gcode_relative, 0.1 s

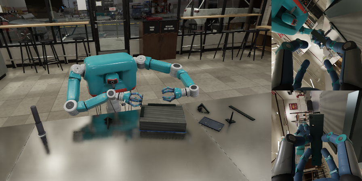R 431 112 158, 47 87 -17, -71 25 -66, 31, tips 0 -21 121, 23 0 122, 0 23 122, -24 0 122. L 461 286 181, -44 -88 -17, 8 15 -99, 53, tips 0 34 122, 32 0 122, 0 -32 122, -32 0 122. Base. Camera 1459 -293 793, -84 31 -45, 35 93 -3

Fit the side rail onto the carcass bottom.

T1 G91 G1 X-1.3 Y9.8 Z1.4 A0.1 B-2.2 C0.4 S16.2
T2 G91 G1 X0.2 Y0.1 Z-1.5 A0.5 B3.4 C0.6 S59.6
T2 M100 (middle) 0.0 1.0 -0.7
T2 M100 (ring) 1.0 0.0 -0.6
